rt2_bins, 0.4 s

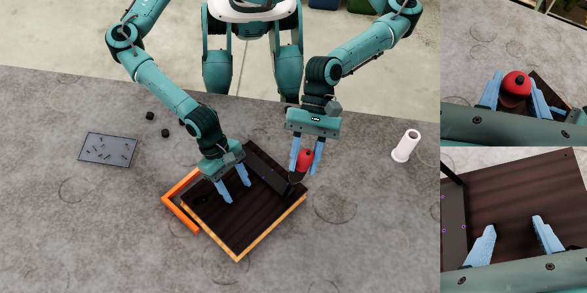R 646 -143 826, 46 37 -81, 63 -78 0, 56. L 694 -13 999, 75 -27 -61, -26 -96 10, 33. Base. Camera 1154 -239 1830, -54 6 -84, 10 100 0

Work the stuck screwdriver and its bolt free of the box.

0 128 128 128 128 128 128 125 128 128 128 128 128 128 231 128 128 128
